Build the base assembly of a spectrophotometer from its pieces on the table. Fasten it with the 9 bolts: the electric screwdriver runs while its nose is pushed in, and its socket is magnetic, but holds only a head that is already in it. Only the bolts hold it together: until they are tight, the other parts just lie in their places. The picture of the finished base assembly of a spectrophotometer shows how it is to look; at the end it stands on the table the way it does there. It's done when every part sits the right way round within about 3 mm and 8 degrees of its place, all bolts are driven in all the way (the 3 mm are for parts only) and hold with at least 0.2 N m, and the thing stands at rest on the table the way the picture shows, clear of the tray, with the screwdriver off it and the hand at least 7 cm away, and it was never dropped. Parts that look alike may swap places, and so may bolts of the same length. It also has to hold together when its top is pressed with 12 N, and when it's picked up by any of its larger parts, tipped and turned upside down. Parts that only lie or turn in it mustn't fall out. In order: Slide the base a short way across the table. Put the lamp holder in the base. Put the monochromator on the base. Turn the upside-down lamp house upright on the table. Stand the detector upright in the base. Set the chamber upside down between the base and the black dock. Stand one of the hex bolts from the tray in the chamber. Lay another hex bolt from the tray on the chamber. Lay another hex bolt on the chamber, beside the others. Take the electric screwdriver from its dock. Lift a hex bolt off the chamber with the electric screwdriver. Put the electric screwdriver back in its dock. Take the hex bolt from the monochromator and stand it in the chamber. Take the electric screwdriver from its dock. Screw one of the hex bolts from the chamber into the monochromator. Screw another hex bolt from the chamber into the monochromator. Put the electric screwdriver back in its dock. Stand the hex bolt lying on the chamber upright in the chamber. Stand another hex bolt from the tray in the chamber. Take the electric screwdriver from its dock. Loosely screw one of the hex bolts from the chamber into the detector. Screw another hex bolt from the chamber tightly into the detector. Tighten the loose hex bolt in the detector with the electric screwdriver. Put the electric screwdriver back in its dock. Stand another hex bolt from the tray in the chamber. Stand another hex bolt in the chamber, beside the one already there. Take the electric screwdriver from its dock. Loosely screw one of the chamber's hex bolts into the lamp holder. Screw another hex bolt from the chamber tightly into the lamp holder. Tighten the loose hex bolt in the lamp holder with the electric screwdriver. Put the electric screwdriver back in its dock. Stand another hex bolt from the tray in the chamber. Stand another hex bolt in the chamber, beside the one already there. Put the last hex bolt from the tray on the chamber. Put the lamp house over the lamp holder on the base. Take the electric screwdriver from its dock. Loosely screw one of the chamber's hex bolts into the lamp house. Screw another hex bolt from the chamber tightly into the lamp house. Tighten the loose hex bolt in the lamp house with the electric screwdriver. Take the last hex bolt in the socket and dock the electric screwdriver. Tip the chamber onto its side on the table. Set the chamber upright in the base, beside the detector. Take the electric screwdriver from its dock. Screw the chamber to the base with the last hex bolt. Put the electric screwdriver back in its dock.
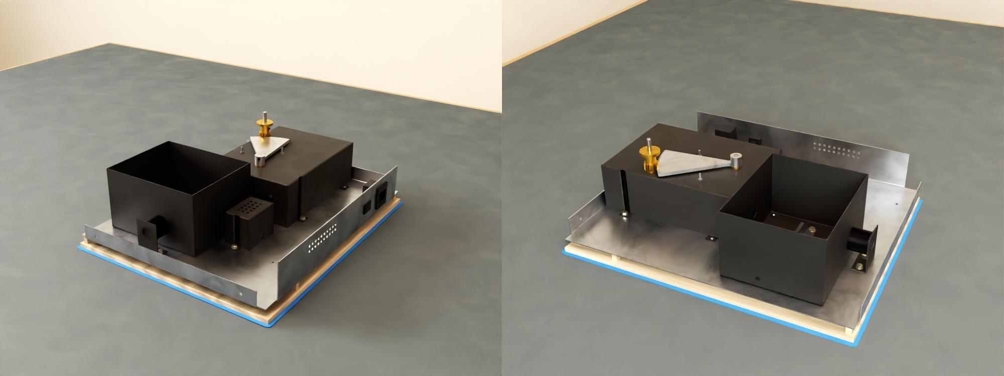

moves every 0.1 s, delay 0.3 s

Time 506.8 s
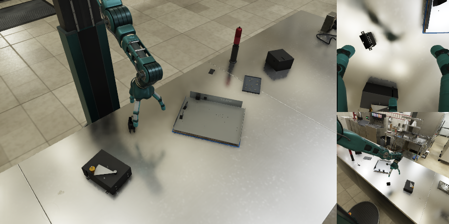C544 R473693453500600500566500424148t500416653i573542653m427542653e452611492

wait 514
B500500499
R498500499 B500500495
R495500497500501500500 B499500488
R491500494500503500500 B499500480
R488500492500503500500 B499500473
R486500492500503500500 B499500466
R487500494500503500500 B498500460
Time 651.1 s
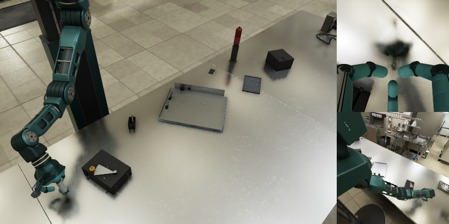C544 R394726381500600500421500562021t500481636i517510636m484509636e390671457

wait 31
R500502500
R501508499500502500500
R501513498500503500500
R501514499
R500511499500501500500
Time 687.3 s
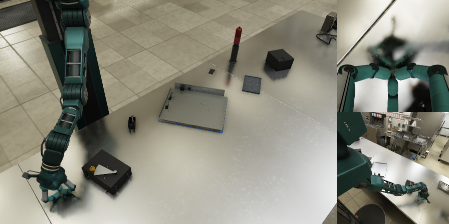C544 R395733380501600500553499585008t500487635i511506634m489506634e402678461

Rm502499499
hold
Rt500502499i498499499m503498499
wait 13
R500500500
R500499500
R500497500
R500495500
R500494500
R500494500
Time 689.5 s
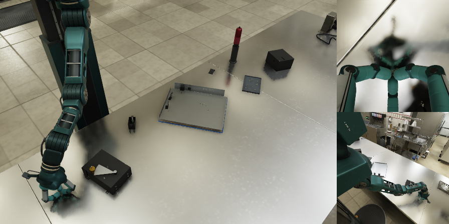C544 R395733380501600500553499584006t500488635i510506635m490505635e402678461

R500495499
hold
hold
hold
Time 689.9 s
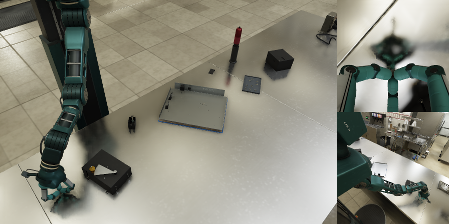C544 R395731380501600500553499585006t500488635i510506635m491505635e402678460

Rm503499498
Rm503499498
Rm503499498
Rm503499498
Rm503499498
Rm503499498
Rm503499498
Rm503499498
Rm503499498
Rm503499498
Rm503499498
Rm503499498
Rt500501500m503499498
Rm503499498
Ri497498498m503499498
Rm503500498
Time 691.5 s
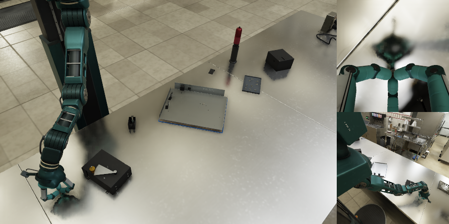C544 R395730380501600500553499585006t500488635i510506635m491505635e402677460

Rt500502499m504499498
Rm504499498
Rm503499498
Rm503499498
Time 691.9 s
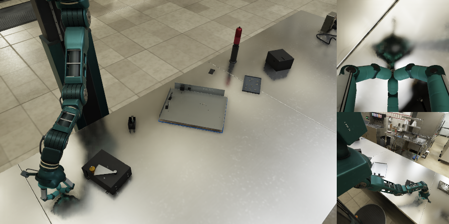C544 R395730380501600500553499585006t500488636i509505635m491505635e402677460

Rm503499498
Rt500503498m503499498
Rm503499498
Rm503499498
Rm503499498
Rm503499498
Rm503499498
Rm503500498
Rm503500498
Rm503500498
Rm503500499
Rm503500499
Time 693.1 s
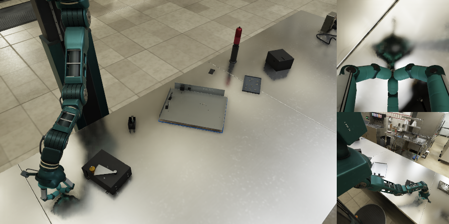C544 R395730380501600500553499585005t500488636i509505635m491505635e402677460

Rm503500499
Rm503500498
Rm503500498
Ri498498499m503500498
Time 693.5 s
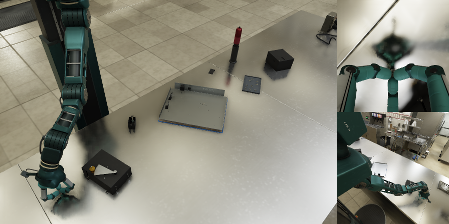C544 R395730380501600500553499585005t500488636i509505635m491505635e402677460

Ri498498499m503500499
Ri498498499m503500499
Ri498498499m503500499
Ri498498499m503500499
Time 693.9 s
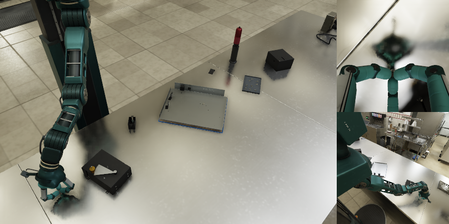C544 R395730380501600500553499585005t500488636i509505635m491505635e402677460

Rm503500499
Ri498498498m503500498
Ri498498498m503500498
Ri498498498m503500498
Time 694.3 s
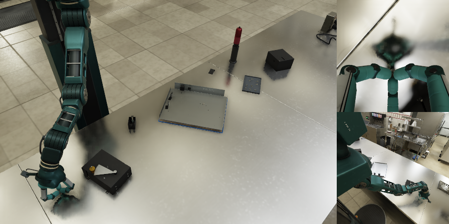C544 R395730380501600500553499585005t500488636i509505635m491505635e402677460

Ri498498498m503500498
Ri498498498m503500498
Ri498498498m503500498
Ri498498499m503500499
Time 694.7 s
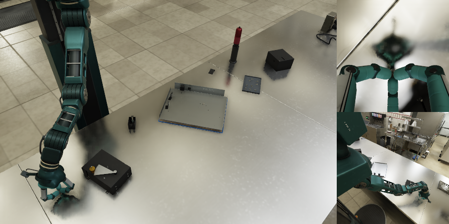C544 R395730380501600500553499585005t500488636i509505635m491505635e402677460

Ri498498499m503500499
Ri498498499m503500499
Ri498498498m502500498
Ri498498498m502500498
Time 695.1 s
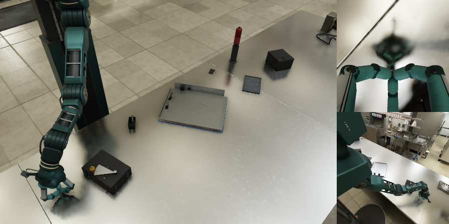C544 R395730380501600500553499585005t500488636i509505635m491505635e402677460

Ri498498498m502500498
Ri498498498m502500499
Ri498497498m502500499
Ri498497498m502500499
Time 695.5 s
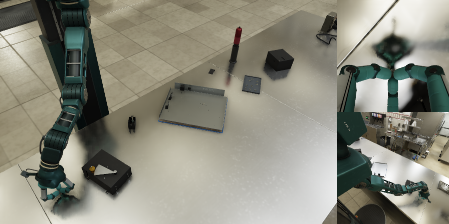C544 R395730380501600500553499585005t500488636i509505635m491505635e402677460

Ri498497498m502500499
Ri498497498m502500499
Ri498497498m502500499
Ri498497498m502500499
Ri498497498m502500499
Ri498497498m502500499
Ri498497498m502500499
Ri498497498m502500499
Ri498497498m502500499
Ri498497498m502500499
Ri498497498m502500499
Ri498497498m502500499
Ri498497498m502500499
Rt500504497i498497498m502500499
Ri498497498m502500499
Ri498497498m502500499
Ri498497498m502500499
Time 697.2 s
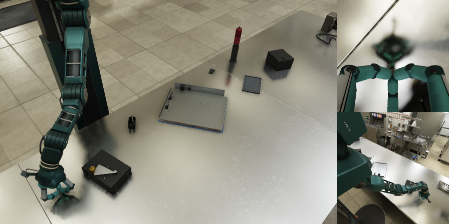C544 R395730380501600500553499585005t500488636i509505635m491505635e402677460

Ri498497498m502500499
Ri498497498m502500499
Ri498497498m502500499
Rt500503498i498497498m502500499
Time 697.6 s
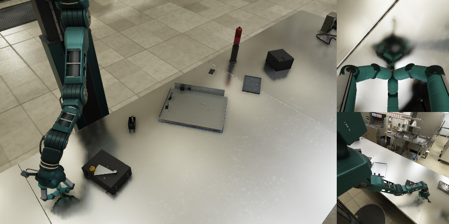C544 R395730380501600500553499585005t500488636i509505635m491505635e402677460

Ri497497498m502500499
Ri497497498m502500499
Ri497497498m502500499
Ri499498498m502500499
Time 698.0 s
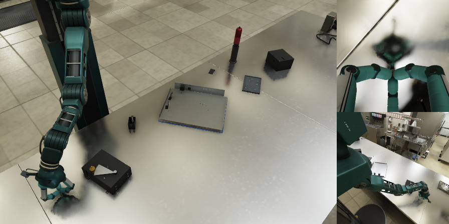C544 R395730380501600500553499585005t500489636i509505635m491505635e402677460

Ri499498499m502501500
Rt500502499i500498499m501501500
Ri499498499m501501500
Rt500501499i499498499m501501499
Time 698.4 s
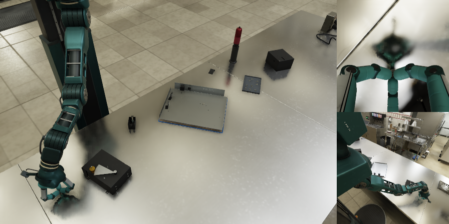C544 R395730380501600500553499585005t500489636i509505635m491505635e402677460

Ri499498499m502501499
Ri499498499m502501499
Ri499498499m502501499
Ri499498499m502501499
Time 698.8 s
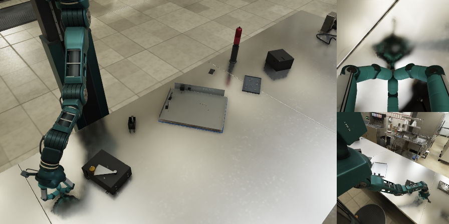C544 R395730380501600500553499585005t500489635i509505635m490506636e402677460

Ri499498499m502501499
Rt500500501i499498499m502501499
Ri499499499m502501499
Ri499499499m502500499
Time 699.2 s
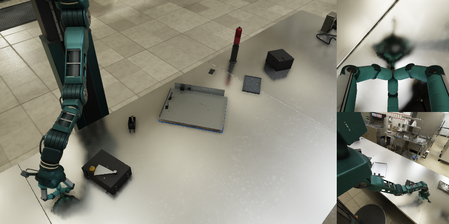C544 R395730380501600500553499585005t500489635i509505635m490506636e402677460

Rt500501499i499498499m502500499
Rm502500500
Rm502500500
Rm502500499
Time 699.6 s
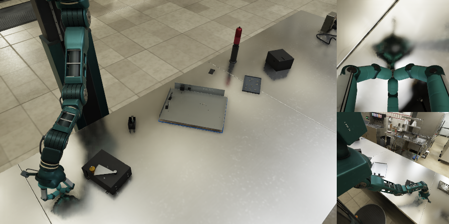C544 R395730380501600500553499585005t500489636i509505635m490506635e402677460

Rm502500499
Rm502500499
Rm502500499
Ri499499500m502500499
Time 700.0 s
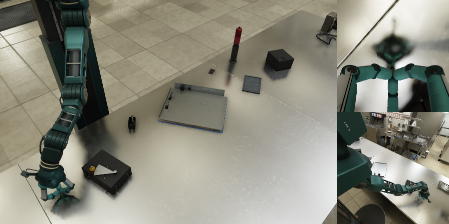C544 R395730380501600500553499585005t500489636i509505635m490506636e402677460

Ri499499500m502500499
Rm502500499
Ri499499499m502500499
Ri499499499m502500499
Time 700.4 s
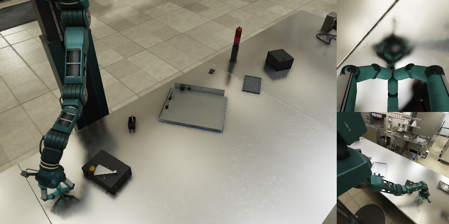C544 R395730380501600500553499585005t500489636i509505636m490506636e402677460

Ri499499499m502500499
Ri499499499m502500499
Ri499499499m502500499
Rt500501500i499499499m502500499
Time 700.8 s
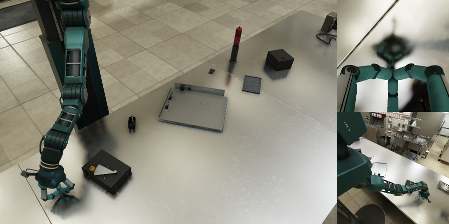C544 R395730380501600500553499585005t500489636i509505636m490506636e402677460

Ri499499499m502500499
Ri499499499m502500499
Ri499499499m502500499
Ri499499499m502500499
Rm502500499
Rm502500499
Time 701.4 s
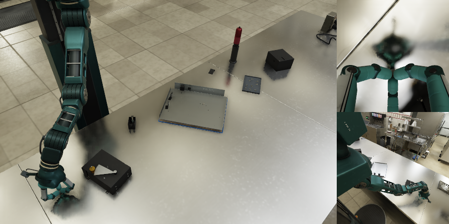C544 R395730380501600500553499585005t500489636i509505636m490506636e402677460

Rm502500499
Rm502500499
Rm502500499
Rm502500499
Rm502500499
Rm502500499
Rm502500499
Rm502500499
Rm502500499
Rm502500499
Rm502500499
Rm502500499
Rm502500499
Rm502500499
Rm502500499
Rm502500499
Rm503500499
Rm503500498
Rm502500498
Rm502500498
Rm502500499
Rm502500499
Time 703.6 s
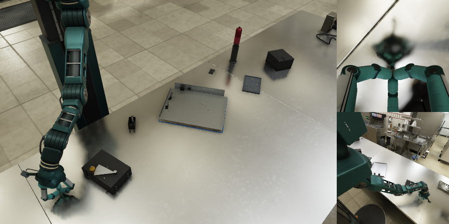C544 R395730380501600500553499585005t500489637i509505636m491505636e402677460

Rt500501499m502500499
Rm502500499
Rm502500499
Rm502500499
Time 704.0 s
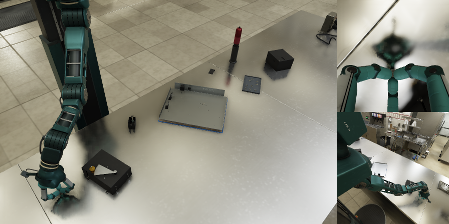C544 R395730380501600500553499585005t500489637i509505636m491505635e402677460

Rm502500499
Rm502500499
Rm502500500
Rm502500500
Rm502500499
R500501501m502500499
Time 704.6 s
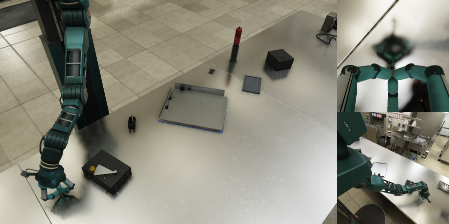C544 R395730380501600500553499585005t500489637i509505636m491505635e402677460

R500503501m502500499
R500503500m502500499
Rm502500499
Rm502500499
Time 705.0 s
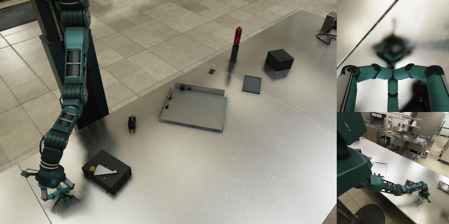C544 R395731380501600500553499585005t500489636i509505636m491505636e402678460

Rm502500499
Rm502500499
Rm502500499
R500501500m502500499
R500502500i498500499m502500499
R500503500m502500499
R500503500m502500499
R500502500i498500499m502500499
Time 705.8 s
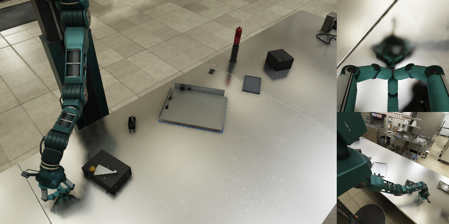C544 R395732380501600500553499585005t500489636i509505636m491505636e402678460

Ri498500499m502500499
Ri498500499m502500499
Ri498500499m502500499
Ri498500499m502500499
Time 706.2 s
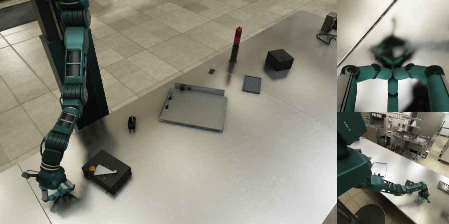C544 R395732380501600500553499585005t500489636i509505636m491505636e402678460

Ri499500500m501500500
Rt500500499
Rt500499500i501501500m499501500
Rt500498500i502501500m498501500
Rt500497501i503502500m497502500
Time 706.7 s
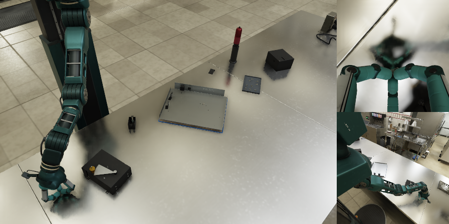C544 R395732380501600500553499585005t500489636i509505636m490506636e402678460

Rt500497500
Rm498501500
hold
Rt500495500i504502500m496502500
hold
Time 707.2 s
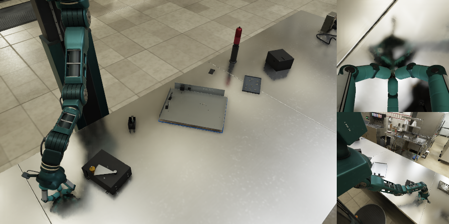C544 R395733380501600500553499585012t500485636i512507636m487507636e402678460

hold
hold
R500498500
R500496500
R500493500
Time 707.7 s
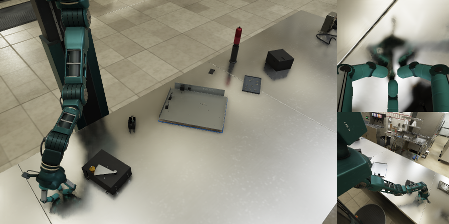C544 R395733380501600500553499585020t500481636i516509636m484509636e402678460

R500490500i501500500
R500491500
hold
hold
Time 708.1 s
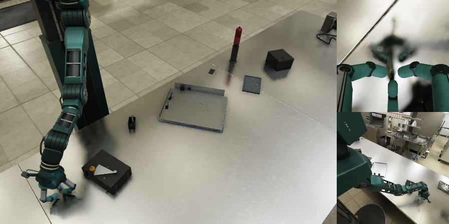C544 R395731380501600500553499585021t500481636i516509636m484509636e402677460

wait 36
R500502500
R500507501
R500511501500501501500
R500511501
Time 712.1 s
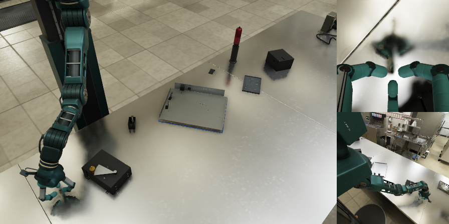C544 R395729380501600500553499585022t500480636i517510636m484509636e402677460

R500507500
hold
hold
R500500500
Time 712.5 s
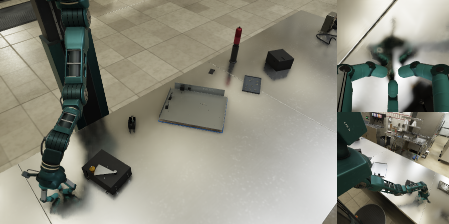C544 R395733380500600500554500584022t500480636i517510636m484509636e402678461

hold
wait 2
R500501500
hold
hold
